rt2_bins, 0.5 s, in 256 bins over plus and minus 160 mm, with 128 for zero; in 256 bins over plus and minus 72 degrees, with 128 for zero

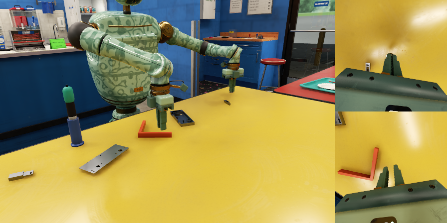R 605 -205 75, 0 0 -100, 97 -26 0, 16. L 449 449 51, 0 1 -100, 45 89 1, 2. Base. Camera 1205 -682 411, -72 61 -35, 65 76 -3

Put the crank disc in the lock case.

0 128 128 128 128 128 128 219 127 58 140 127 128 94 255 128 128 128
